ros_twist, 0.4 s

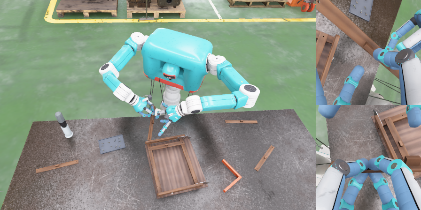R 482 43 217, -28 64 -72, 79 -28 -55, 3, tips 0 -8 123, 8 0 122, 0 9 123, -9 0 122. L 524 108 247, 19 -68 -71, 27 -66 70, 22, tips 0 18 123, 96 0 109, 0 -17 123, -96 0 109. Base. Camera 1127 331 1105, -61 -24 -76, -42 91 4

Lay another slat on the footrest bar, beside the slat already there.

right_twist: {linear: {x: 0.000, y: 0.000, z: 0.000}, angular: {x: 0.00, y: 0.00, z: 0.00}}
right_gripper: {position: 0.000}
right_thumb: {thumb_x: 0.000, thumb_y: 0.000, thumb_z: 0.000}
right_index: {index_x: 0.000, index_y: 0.000, index_z: 0.000}
right_middle: {middle_x: 0.000, middle_y: 0.000, middle_z: 0.000}
right_ring: {ring_x: 0.000, ring_y: 0.000, ring_z: 0.000}
left_twist: {linear: {x: 0.004, y: -0.010, z: -0.008}, angular: {x: -0.02, y: 0.01, z: 0.00}}
left_gripper: {position: 0.022}
left_thumb: {thumb_x: 0.000, thumb_y: 0.000, thumb_z: 0.000}
left_index: {index_x: 0.000, index_y: 0.000, index_z: 0.000}
left_middle: {middle_x: 0.000, middle_y: 0.000, middle_z: 0.000}
left_ring: {ring_x: 0.000, ring_y: 0.000, ring_z: 0.000}
cmd_vel: {linear: {x: 0.000, y: 0.000}, angular: {z: 0.000}}
